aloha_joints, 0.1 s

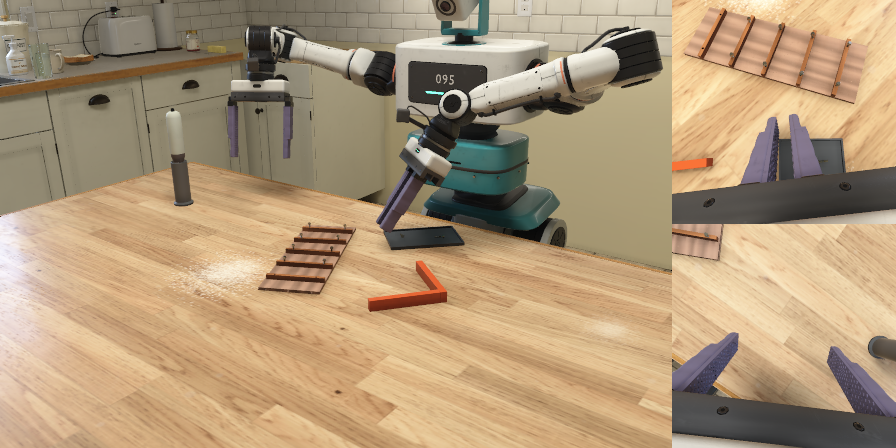R joints 136 73 -121 116 -76 83 13, 424 -328 889, 21 11 -97, 46 -89 0, 117. L joints 116 42 -118 122 -102 46 50, 475 74 816, 40 -36 -84, -61 -79 5, 15. Torso joints 204. Base. Camera 1455 799 1275, -71 -62 -35, -65 76 -3
[2.023, 0.732, -2.068, 2.136, -1.784, 0.795, 0.871, 0.12, 2.382, 1.278, -2.119, 2.024, -1.323, 1.454, 0.225, 0.92, 0.204, 0.000, 0.000, 0.000]

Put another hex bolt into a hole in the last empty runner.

[2.040, 1.008, -2.140, 2.290, -1.721, 0.652, 0.475, 0.09, 2.384, 1.276, -2.118, 2.024, -1.323, 1.456, 0.228, 0.92, 0.204, 0.000, 0.000, 0.000]
